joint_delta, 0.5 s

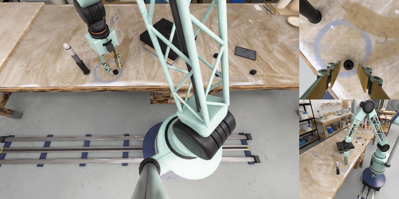R joints -16 30 127 0 22 -3, 593 167 55, 0 0 -100, 33 -94 0, 54. Torso joints 6. Base. Head -26 65. Camera 34 183 653, 38 -19 -91, -44 -90 0

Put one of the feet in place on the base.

R497522507501470501500
